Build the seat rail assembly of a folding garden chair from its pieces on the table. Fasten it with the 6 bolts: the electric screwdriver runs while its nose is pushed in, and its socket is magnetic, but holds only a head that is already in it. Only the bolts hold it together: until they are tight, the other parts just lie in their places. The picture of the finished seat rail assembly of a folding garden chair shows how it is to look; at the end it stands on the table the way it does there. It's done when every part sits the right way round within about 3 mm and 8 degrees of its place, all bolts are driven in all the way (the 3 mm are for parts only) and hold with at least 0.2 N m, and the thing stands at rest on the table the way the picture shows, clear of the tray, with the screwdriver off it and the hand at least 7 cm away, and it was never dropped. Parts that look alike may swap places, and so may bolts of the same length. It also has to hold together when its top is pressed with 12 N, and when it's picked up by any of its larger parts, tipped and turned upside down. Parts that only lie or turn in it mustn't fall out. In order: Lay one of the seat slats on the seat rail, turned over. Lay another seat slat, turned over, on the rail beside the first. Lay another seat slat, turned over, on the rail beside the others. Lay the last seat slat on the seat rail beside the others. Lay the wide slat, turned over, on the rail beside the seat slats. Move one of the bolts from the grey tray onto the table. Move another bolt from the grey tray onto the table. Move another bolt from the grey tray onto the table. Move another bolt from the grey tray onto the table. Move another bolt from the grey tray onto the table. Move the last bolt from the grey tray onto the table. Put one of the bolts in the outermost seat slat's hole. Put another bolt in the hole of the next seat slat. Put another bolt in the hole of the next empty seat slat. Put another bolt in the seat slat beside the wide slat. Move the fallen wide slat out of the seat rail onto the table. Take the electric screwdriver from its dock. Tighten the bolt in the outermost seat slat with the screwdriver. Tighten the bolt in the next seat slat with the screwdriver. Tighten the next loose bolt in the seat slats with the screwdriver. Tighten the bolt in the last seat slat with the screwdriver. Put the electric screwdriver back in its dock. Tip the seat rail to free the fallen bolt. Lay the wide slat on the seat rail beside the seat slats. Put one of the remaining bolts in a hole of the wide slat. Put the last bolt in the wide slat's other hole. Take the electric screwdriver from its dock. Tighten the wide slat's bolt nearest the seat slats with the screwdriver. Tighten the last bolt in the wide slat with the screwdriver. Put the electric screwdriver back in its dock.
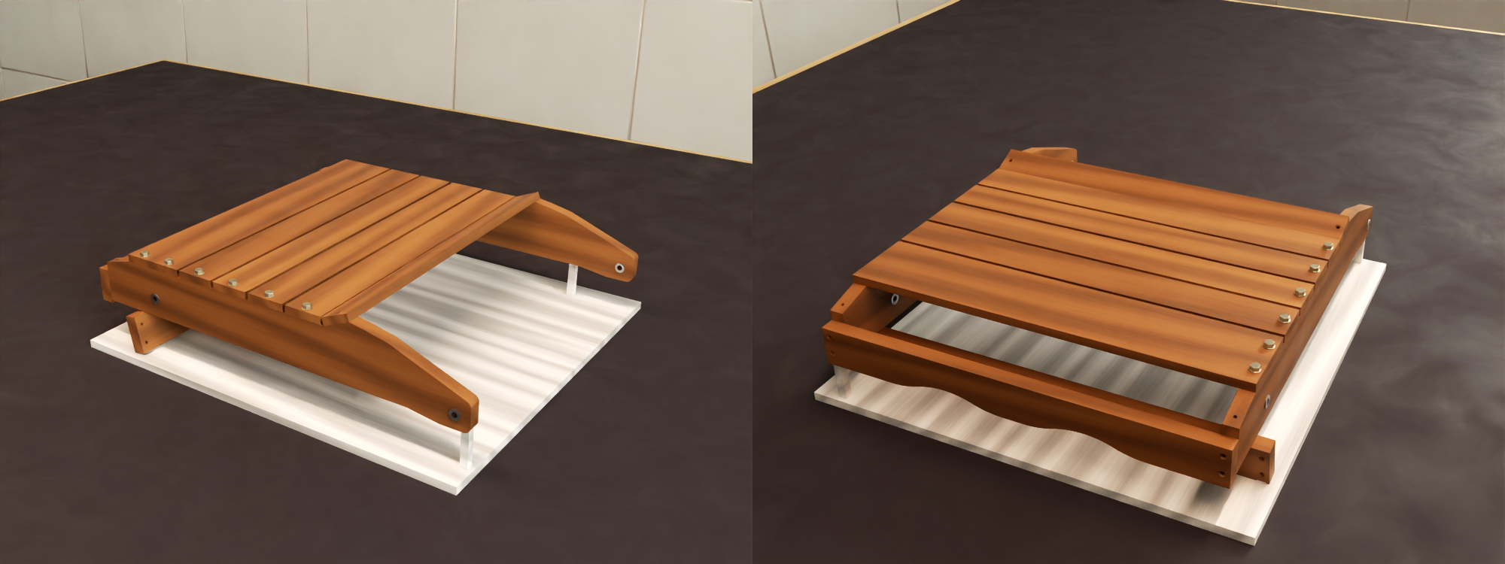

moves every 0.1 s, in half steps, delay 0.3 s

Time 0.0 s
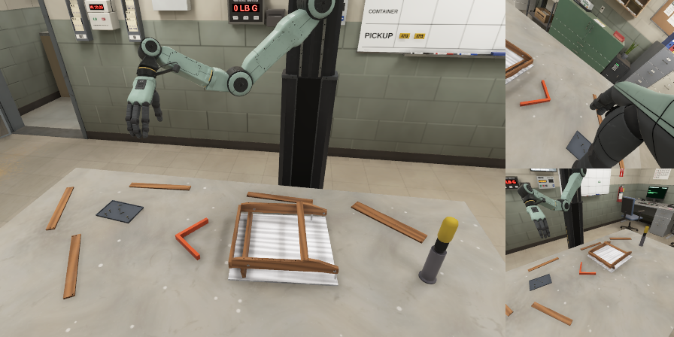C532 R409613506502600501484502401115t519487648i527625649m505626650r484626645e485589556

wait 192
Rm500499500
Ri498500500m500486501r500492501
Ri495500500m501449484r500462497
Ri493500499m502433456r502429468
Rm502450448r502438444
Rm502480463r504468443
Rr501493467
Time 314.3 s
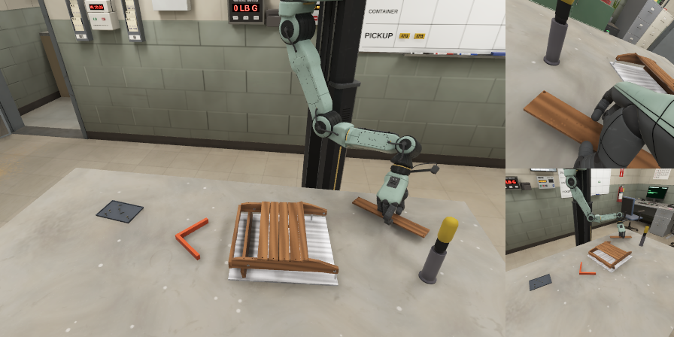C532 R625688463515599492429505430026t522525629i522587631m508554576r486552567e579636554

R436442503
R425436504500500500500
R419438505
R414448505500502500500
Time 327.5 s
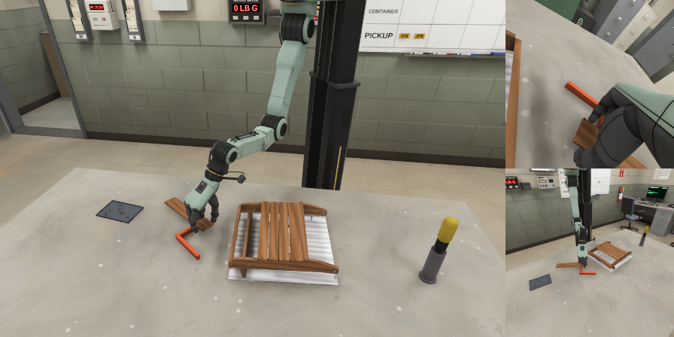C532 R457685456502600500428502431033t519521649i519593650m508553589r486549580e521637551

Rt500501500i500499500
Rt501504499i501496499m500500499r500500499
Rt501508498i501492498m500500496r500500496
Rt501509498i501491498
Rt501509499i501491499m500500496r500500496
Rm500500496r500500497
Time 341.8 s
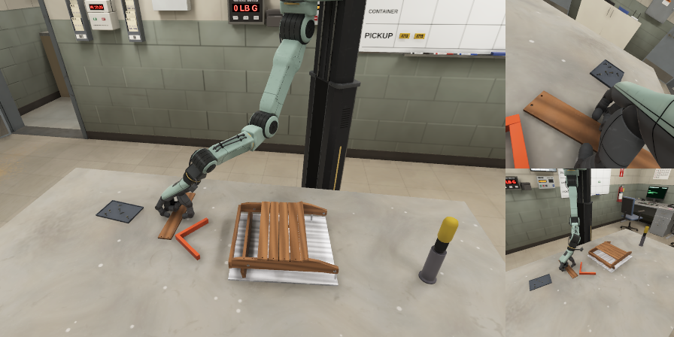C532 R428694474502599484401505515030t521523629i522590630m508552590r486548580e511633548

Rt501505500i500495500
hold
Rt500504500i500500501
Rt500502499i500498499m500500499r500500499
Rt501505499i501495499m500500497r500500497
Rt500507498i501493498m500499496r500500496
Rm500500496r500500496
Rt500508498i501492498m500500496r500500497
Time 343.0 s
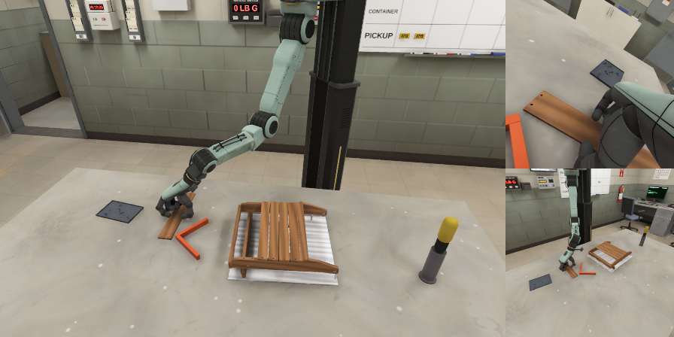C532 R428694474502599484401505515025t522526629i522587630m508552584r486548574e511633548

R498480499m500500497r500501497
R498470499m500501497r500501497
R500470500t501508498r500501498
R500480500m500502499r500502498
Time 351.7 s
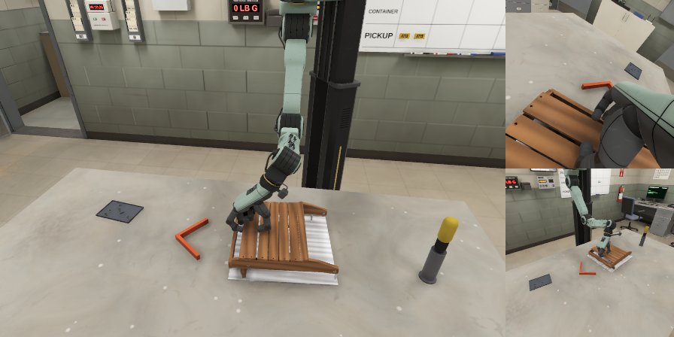C532 R498675434508598482401509507026t522526629i522587630m508554575r486552567e537628529

Rt501508498
hold
hold
hold
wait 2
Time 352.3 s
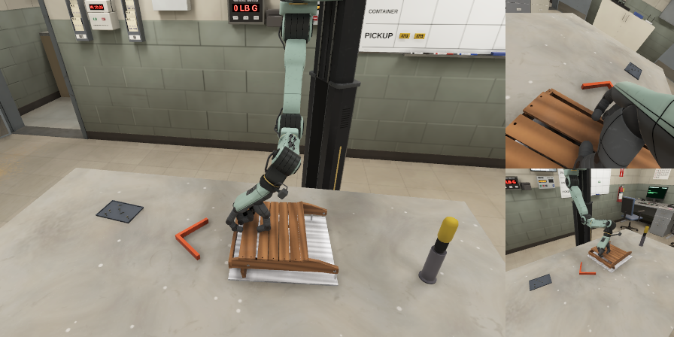C532 R498675434508598482401509507026t522526629i522587630m508554575r486552567e537628529

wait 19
Rt500504499i500496499
Rt500501500i500499500
Rt500499500i500501500
hold
Rt500498500i500502500
Rt500498500
Rt500498500m500500501r500500501
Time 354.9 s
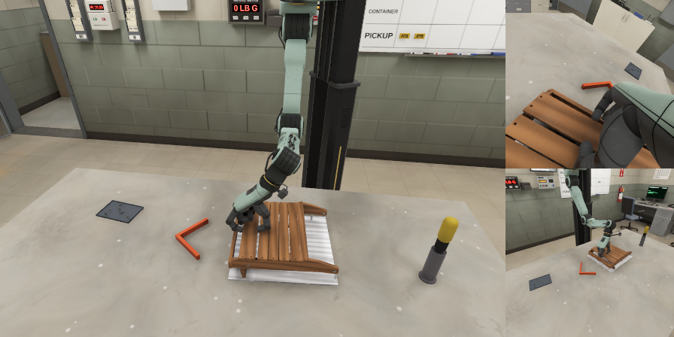C532 R498675434508598482401509507026t522525629i522587630m508554575r486552567e537628529

Rm500499506r500498506
R500498500502500497500m500498509r500497508
R499496502506498492500m500498509r500497508
R498494503512498489500m500500507r500499506
R496494505517496483500r500500504
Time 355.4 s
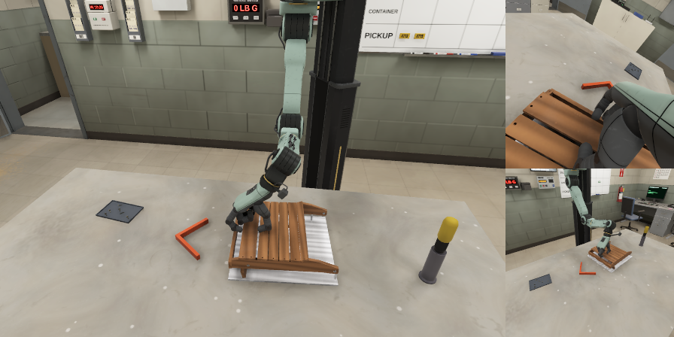C532 R498675434508598482401509507030t522523629i522589630m508553577r486551569e537628529

R498492503518496481500m500501503
R498494503512498484500
R500496503506498492500r500500501
R504496501
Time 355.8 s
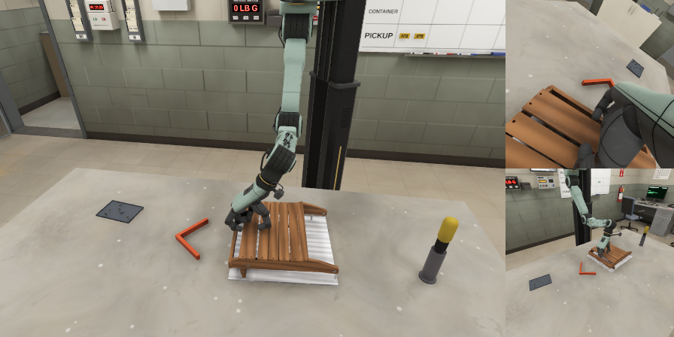C532 R498674435515598488401516506029t522523629i522589630m508552587r486548578e534624525

R507498501
R506502499
hold
R503502500
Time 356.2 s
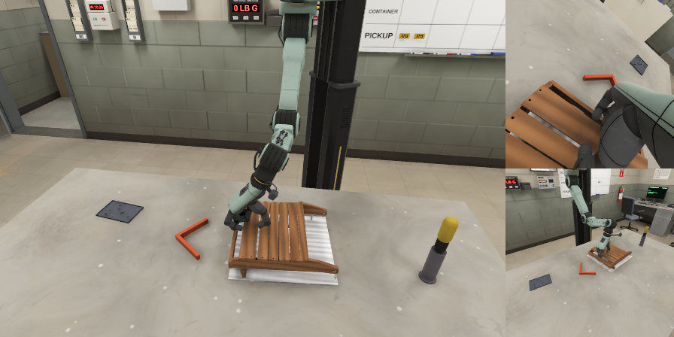C532 R498673436524597496403524506029t522523629i522589630m508553589r486548580e532621522

hold
hold
hold
R496500502
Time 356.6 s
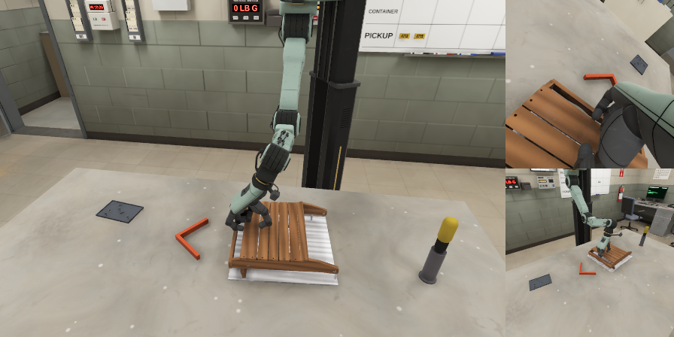C532 R499673436524597496403524506029t522523629i522590630m508553589r486548580e532621522

R493498502
hold
hold
R500500500
hold
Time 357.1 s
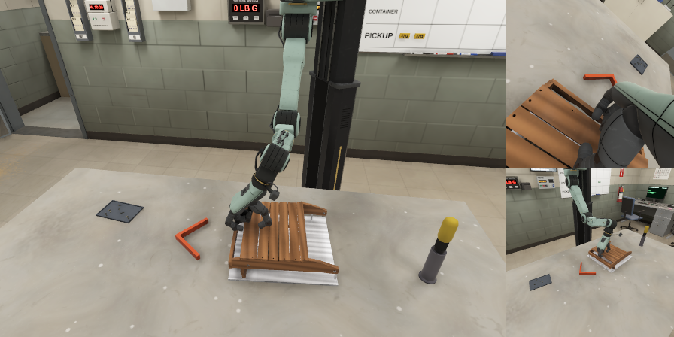C532 R499673436524597496403524506029t522523629i522590630m508553589r486548580e532621522

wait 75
R500492500
R500482500
R500470500
R500464500501500498500
R500470500
R500480500
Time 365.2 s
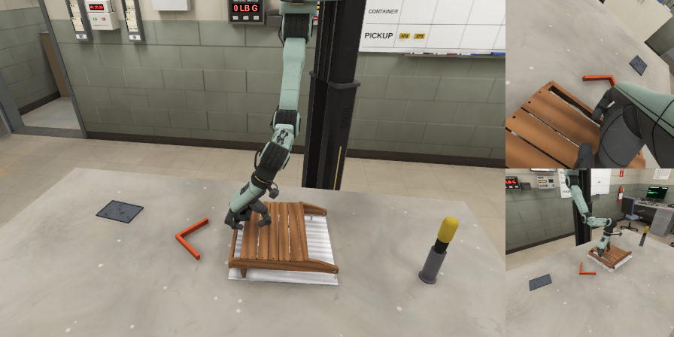C532 R498671436524597496403524506029t522523629i522590630m508553589r486548580e532621522

R500490500
hold
hold
hold
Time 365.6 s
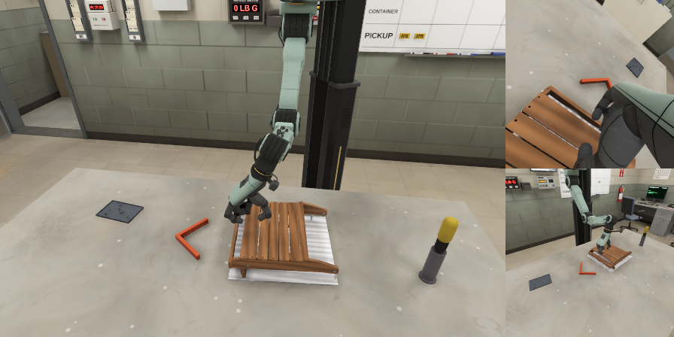C532 R498665436524597497403525506029t522523629i522590630m508553589r486548580e532620521

hold
R500494500
R500482500e500482500
R500466500e500462500
R500454500e500452500
R500454500e500452500
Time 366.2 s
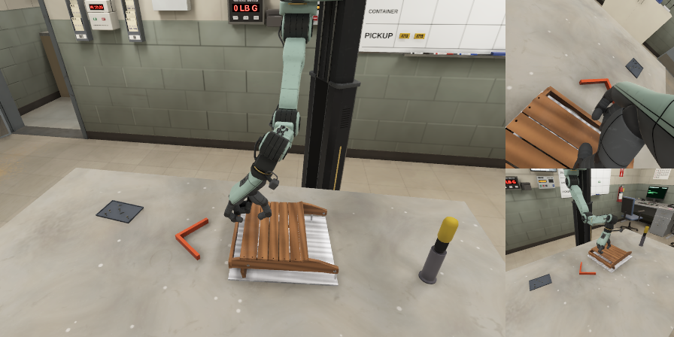C532 R498663436525597497403525506029t522523629i522590630m508553589r486548580e532620521

R500462500e500460500
R500476500
hold
hold
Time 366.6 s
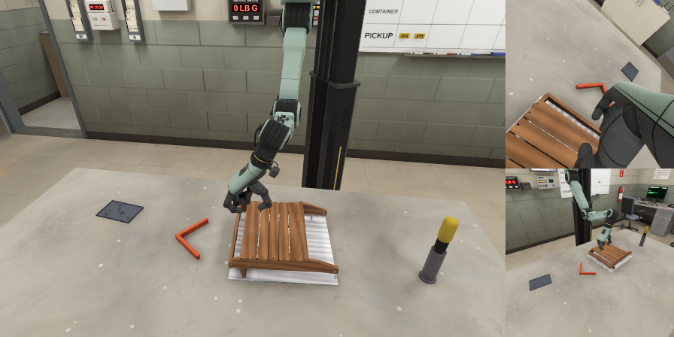C532 R498653436524597497403525506029t522523629i522590630m508553589r486548580e532610520

hold
hold
hold
hold
hold
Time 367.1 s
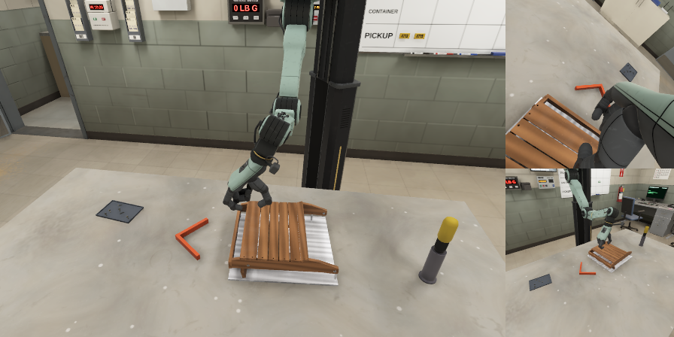C532 R498652436525597497403525506029t522523629i522590630m508553589r486548580e532608520

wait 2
R498500503t500502500i500498500
R489506514499494502500t500505500i500494500
R476512527499488504500t500508500i501491500
R460524547498480506500t500510499i501490500
R447532563497472507500t500510499i501490500
R441536571497470510500t500507500i501495500
R441534571497470510500t500505500i501495500
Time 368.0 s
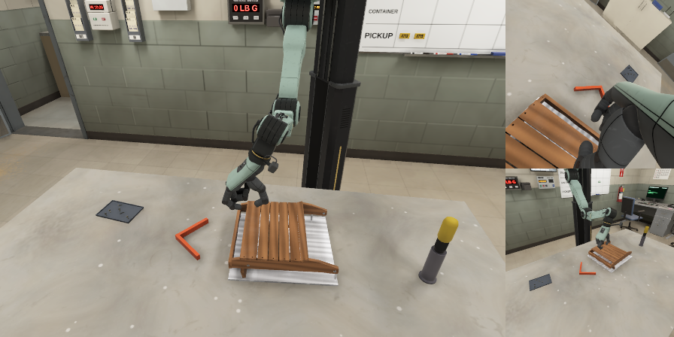C532 R496653439523597497403523502022t522527629i523584630m508553589r486548580e531611524

R443536572498468509500t500497500i500499500
R443536572497468510500t500499498i501493497m500500498r500500498
R440536575497470510500t501507496i502487494m500500496r500500496
R440536575497470510500t502516493i503483491
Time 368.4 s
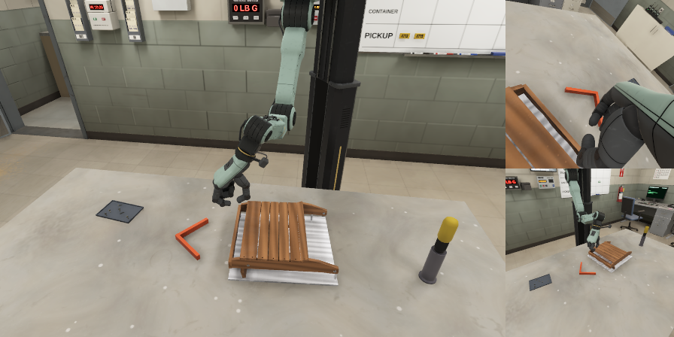C532 R484660451518598499403517482008t522537629i524575630m508553589r486548580e529623541

R441536573497468510500t502515494i502488494m500500496r500500496
R444536570497470510500t499496503i498511506m499500503r500500503
R449532564497474507500m499500503
R458526553497478507500t499494504m500500503r500500504
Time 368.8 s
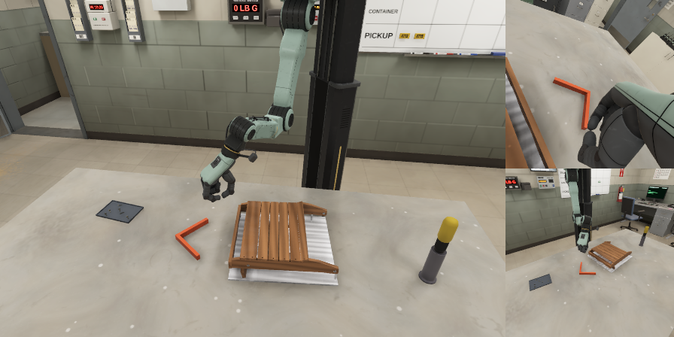C532 R469669470510600501411509456000t523544625i526561625m508553586r486548576e529630559

R470518537498484506500m500500502
R483512522499492504500
R493504509500496503500
hold
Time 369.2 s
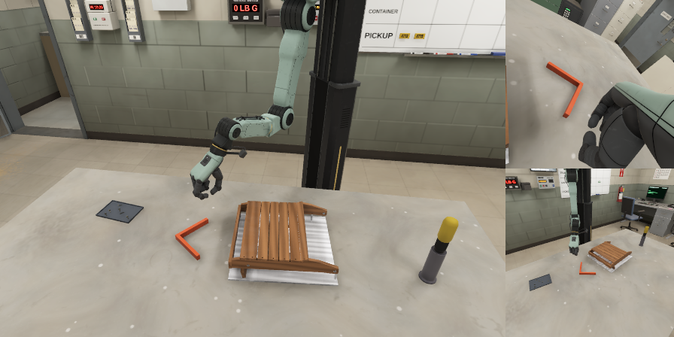C532 R457675484504600500422503437002t522541628i524571630m508553588r486548579e530634571

hold
hold
hold
R499500502 B500500496
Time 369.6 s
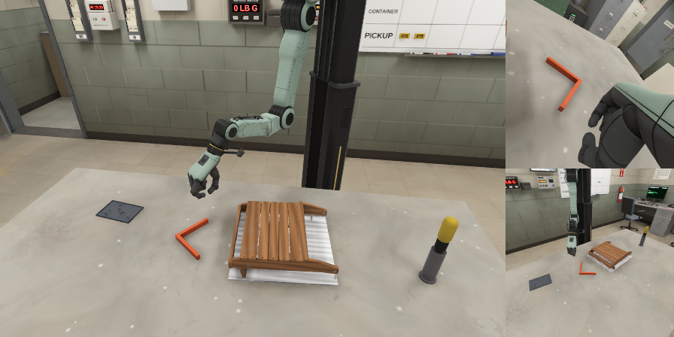C532 R455677487502600500425501434004t522540629i524572631m508552589r486548579e531634573

R491500508500504500500 B500500487
R478500521500506500500 B500500475
R471500533500508500500 B500500465
R468500536498508499500 B500500457
R473500534498508499500 B500500450
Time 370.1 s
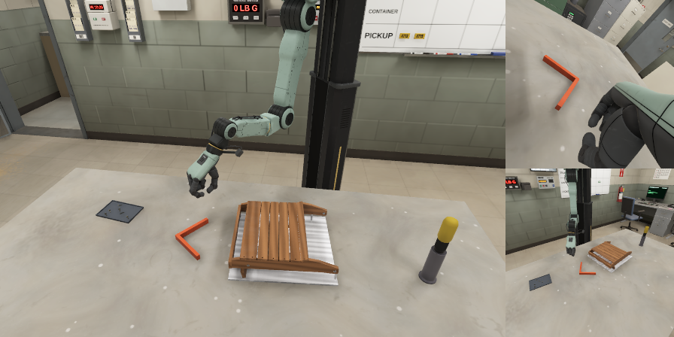C532 R452677489502600500423501436004t522540629i524572631m508552589r486548579e530634574

R478500531500508500500 B500500444
R483500527502506501500 B500500440
R488500521502504501500 B500500439
R494500513 B500500439
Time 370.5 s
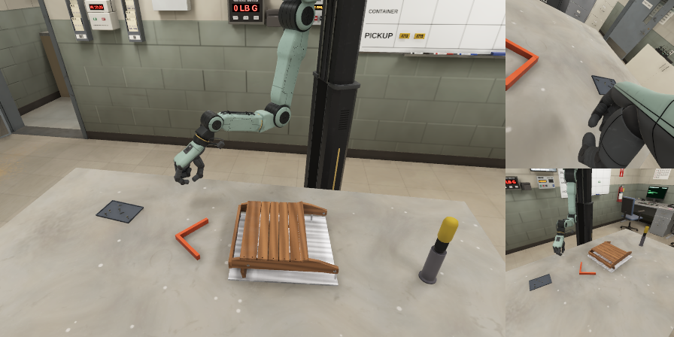C532 R434677513502600499412501452004t522540629i524572631m508552589r486548580e527634580

B500500441
R502500497 B500500446
R506500487500498500500 B500500452
R506498477500496500500 B500500459
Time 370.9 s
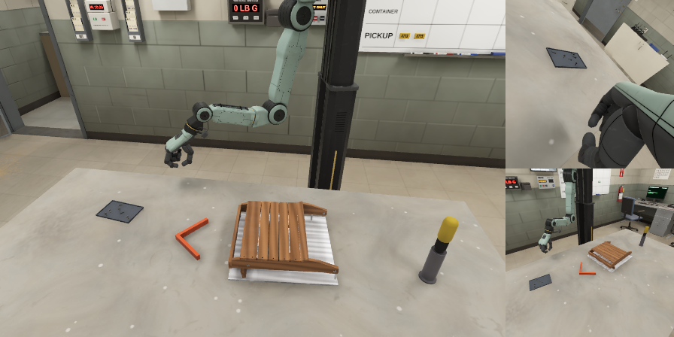C532 R418677544502600499404501472004t522540629i524572631m508552589r486548580e524634588

R507498469500494500500 B500500468
R509500463500494500500 B500500479
R511500458500492500500 B500500489
R512500453500490500500 B502500497
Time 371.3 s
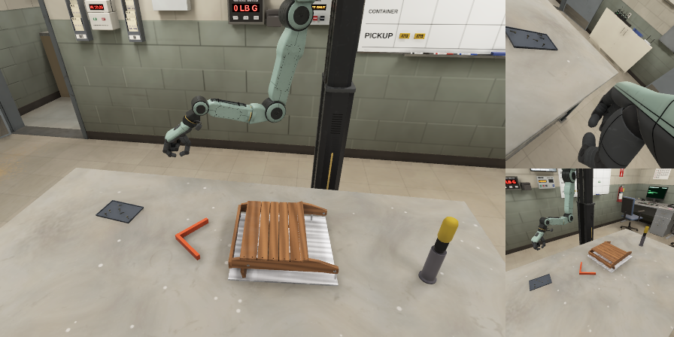C532 R413677564502600498401501485004t522540629i524572631m508552589r486548580e523634594

R510500459500492500500 B509500501
R505500471500496500500 B518500501
R498502486 B527500501
R495504496498498499500 B535500501
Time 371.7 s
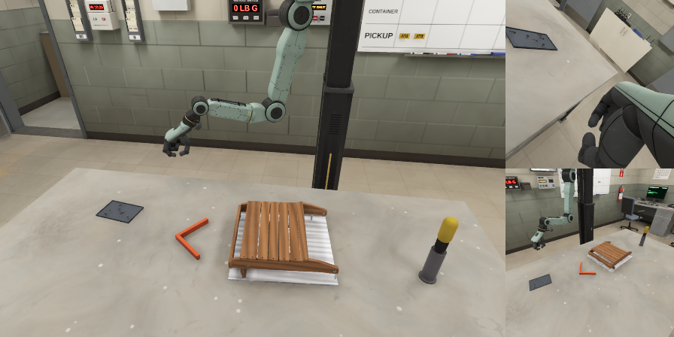C532 R413677561502600499401501484004t522540629i524572631m508552589r486548580e523634594

R498502499 B542500501
R500502500 B548500500
B553500500
B556500501
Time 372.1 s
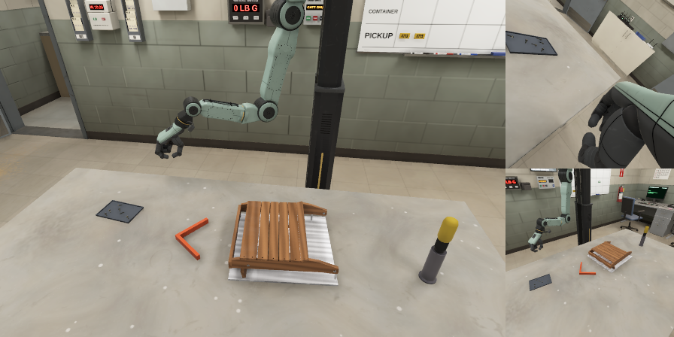C532 R405677559501600499402501481004t522540629i524572631m508552589r486548580e512634595

B559500501
R499500502 B560500500
B560500500
B558500500
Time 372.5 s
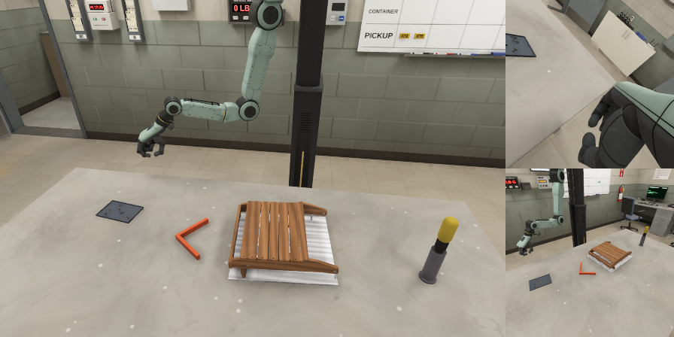C532 R380677563502600498402501481004t522540629i524572631m508552589r486548580e489634600

B555500500
B550500500
B544500501
B538500501
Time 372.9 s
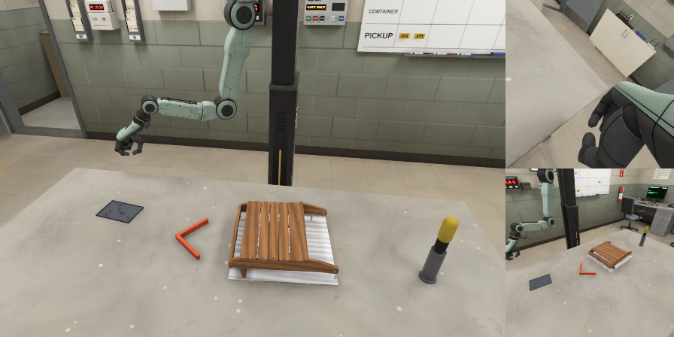C532 R354677568502600498402501481004t522540629i524572631m508552589r486548580e463634604

B531500500
B522500500
B513500500
B505500501
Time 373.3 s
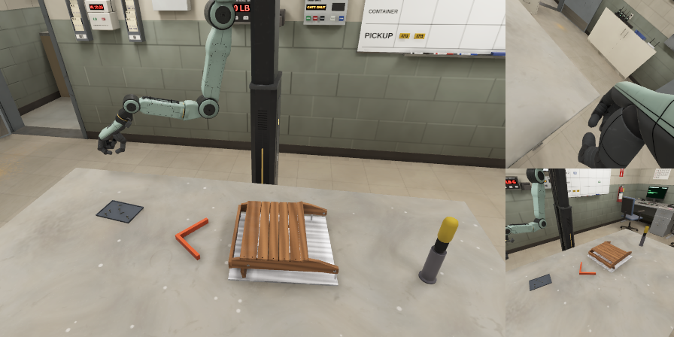C532 R336677571502600498402502481004t522540629i524572631m508552589r486548580e443634608

R505496494 B501500506
R508498483502498501500 B500500516
R509500469500494500500 B500500527
R511502458500492500500 B499500537
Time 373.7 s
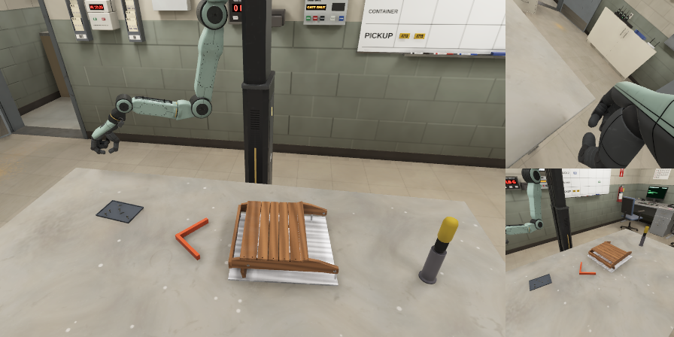C532 R327677572502600498402502480004t522540629i524572631m508552589r486548580e436634609

R516500454500492500500 B499500546
R520498459500492500500 B500500553
R519498467500492500500 B500500557
R513500474500494500500 B500500560
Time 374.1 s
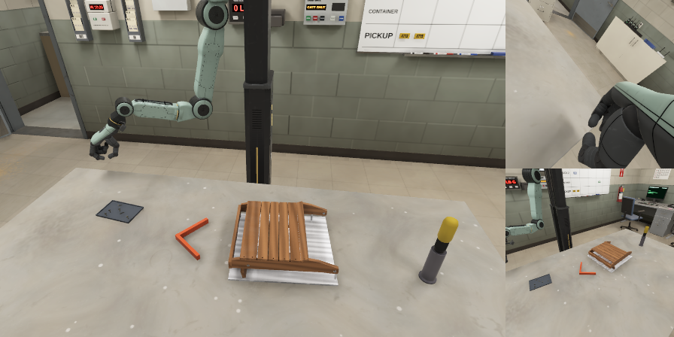C532 R333677554502600499405501469004t522540629i524572631m508552589r486548580e437634604

R508500483500496500500 B500500561
R506500492 B500500560
B500500557
R496500505 B500500553
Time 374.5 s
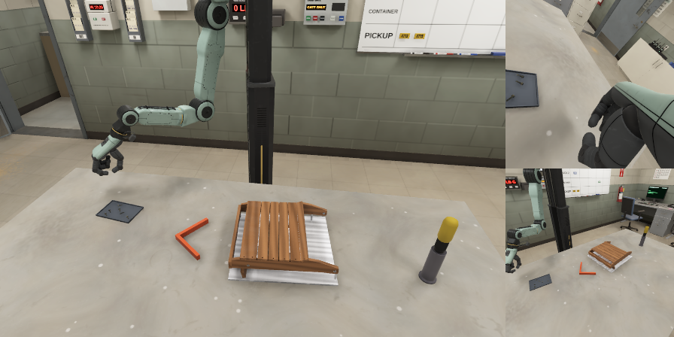C532 R351677523502600500414501449004t522540629i524572631m508552589r486548580e440634596

R487498513500502500500 B500500546
R479498519500506500500 B500500537
R474500526498506499500 B500500528
R471500530498508499500 B500500518
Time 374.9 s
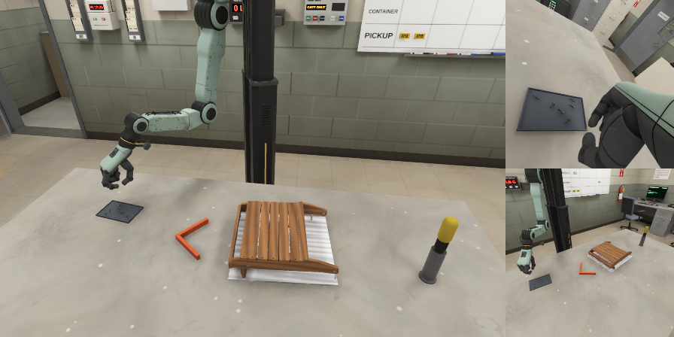C532 R369677501502600500425501434004t522540629i524572631m508552589r486548580e443634589

R467500532500508500500
R465500531500508500500
R472500526500508500500
R485500516
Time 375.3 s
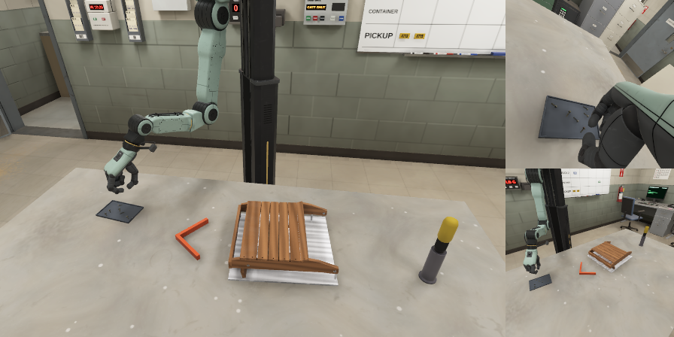C532 R375677496502600500429502430004t522540629i524572631m508552589r486548580e445634587

R494500508
R499500502
hold
hold
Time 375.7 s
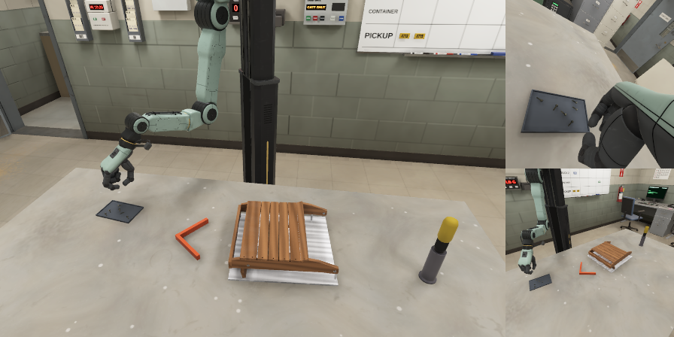C532 R369677502502600500425501434004t522540629i524572631m508552589r486548580e444634589

hold
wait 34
R500504497498502499500
R499510489497506498500
R496520476495512496500
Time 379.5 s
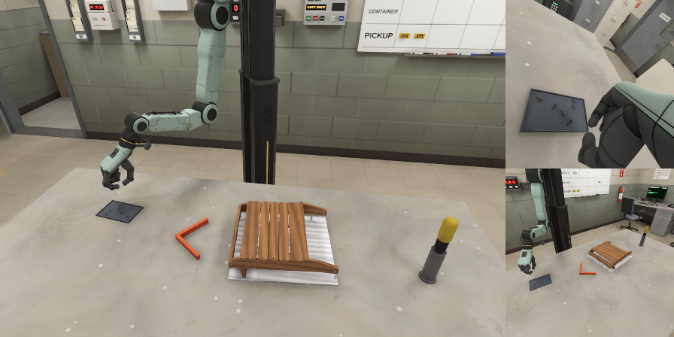C532 R368677502502600500425501434004t522540629i524572631m508552589r486548580e444634589

R493532464489518494500
R494538459488520493500
R494536462491518493500
R495526471492514494500
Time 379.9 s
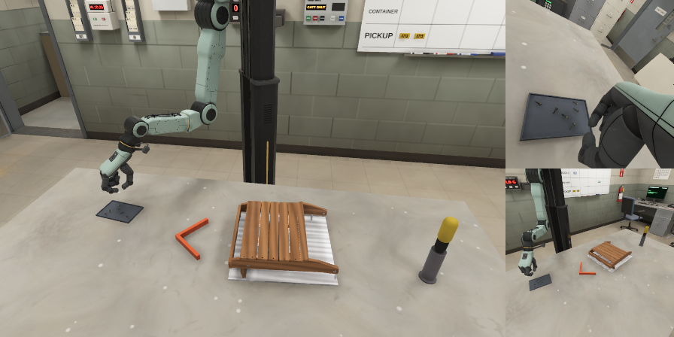C532 R368681499505600496421502439004t522540629i524572631m508552589r486548580e443634587

R497518482494510498500
R497508490496506499500
R500502497
hold
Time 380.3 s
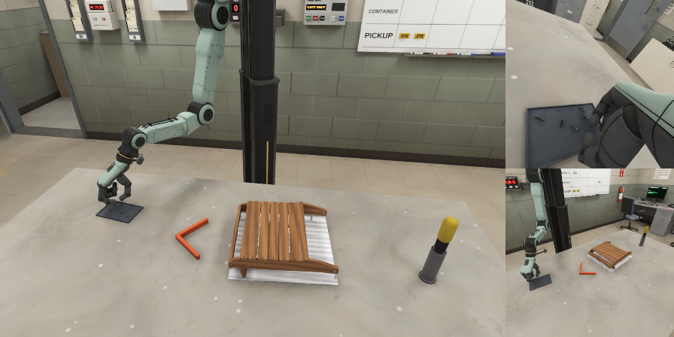C532 R367687491509599490414503449004t522540629i524572631m508552589r486548580e440632582

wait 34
R501500498t500501500
R505504494500502500500
R510510485500504500500
R512518479500504500500
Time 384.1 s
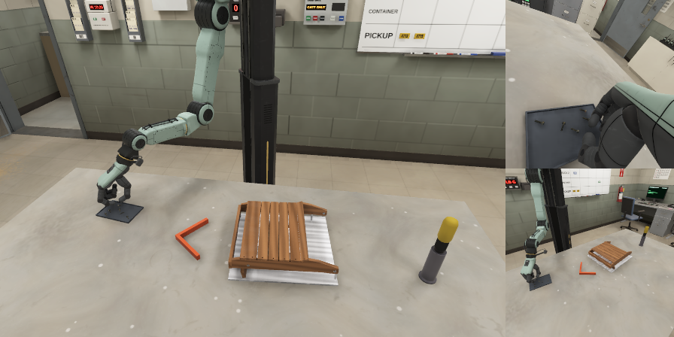C532 R367688490509599488413502451004t522540629i524572631m508552589r486548580e440632582

R512520479500504503500
R508518486500504500500
R502514494500502500500
R500508500
